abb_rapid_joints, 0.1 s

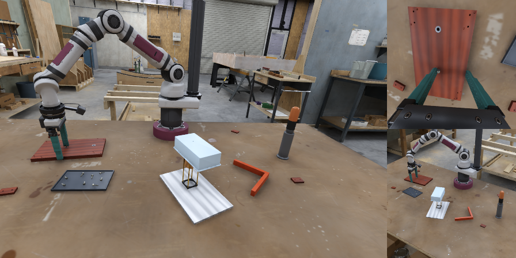R joints 60 51 88 -23 51 16, 200 -400 23, -12 -2 -99, 98 13 -12, 71. Camera 910 -54 407, -91 16 -38, 15 99 7
MoveAbsJ [60.0,50.7,88.5,-22.7,50.9,16.1], vmax, fine, tool0;
g_MoveTo 71.4;

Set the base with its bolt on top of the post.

MoveAbsJ [59.9,50.6,88.4,-22.9,51.2,16.2], vmax, fine, tool0;
g_MoveTo 31.6;
